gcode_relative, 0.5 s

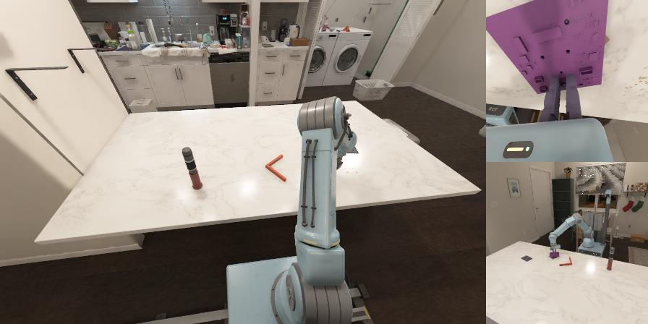R 508 -289 798, 0 0 -100, 47 -88 0, 10. Base. Camera 21 175 1397, 71 -8 -70, -12 -99 0

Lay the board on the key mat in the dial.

G91 G1 X0.0 Y0.0 Z0.0 A0.2 B-0.1 C0.0 S25.2
